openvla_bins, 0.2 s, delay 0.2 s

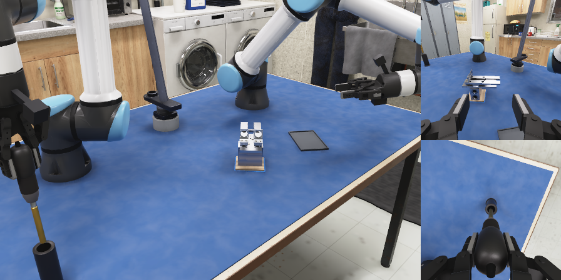R -313 33 628, 4 91 42, -55 37 -75, 35. L 405 -149 1146, -99 11 11, 5 -44 90, 60. Camera 592, -1 -90 -44

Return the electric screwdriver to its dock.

128 137 133 128 128 128 0 128 128 128 128 128 128 179
